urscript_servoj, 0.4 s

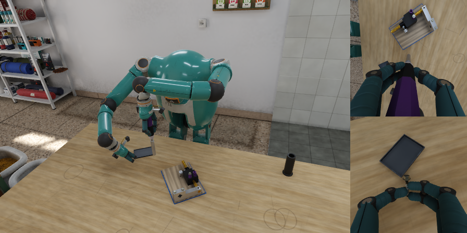R joints 60 38 -49 70 86 -103 -34, 431 -171 37, -47 17 -87, 29 96 3, 0, tips 0 -10 129, 12 6 130, -12 6 131. L joints 101 33 -63 81 94 -102 -104, 478 14 293, -2 1 -100, 99 11 -2, 16, tips 0 16 145, 12 -15 146, -12 -19 146. Torso joints 477. Base. Camera 1220 502 906, -77 -37 -53, -38 92 -9
servoj([1.0547, 0.6560, -0.8586, 1.2248, 1.5039, -1.7995, -0.6015]) # right
rq_move(255) # right
set_thumb([0.000, -0.010, 0.129]) # right
set_index([0.012, 0.006, 0.130]) # right
set_middle([-0.012, 0.006, 0.131]) # right
servoj([1.7606, 0.5798, -1.1025, 1.4144, 1.6490, -1.7840, -1.8117]) # left
rq_move(222) # left
set_thumb([0.000, 0.016, 0.145]) # left
set_index([0.012, -0.015, 0.146]) # left
set_middle([-0.012, -0.019, 0.146]) # left
set_torso([0.477])
set_base([0.000, 0.000, 0.0000])

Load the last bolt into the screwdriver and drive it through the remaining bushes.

servoj([1.0465, 0.5456, -0.7195, 0.9085, 1.6993, -1.8011, -0.4172]) # right
rq_move(254) # right
set_thumb([0.000, -0.006, 0.126]) # right
set_index([0.012, 0.004, 0.129]) # right
set_middle([-0.012, 0.002, 0.130]) # right
servoj([1.8146, 0.4517, -1.1006, 1.2809, 1.6330, -1.7895, -1.9171]) # left
rq_move(253) # left
set_thumb([0.000, -0.013, 0.130]) # left
set_index([0.012, 0.009, 0.135]) # left
set_middle([-0.012, 0.005, 0.136]) # left
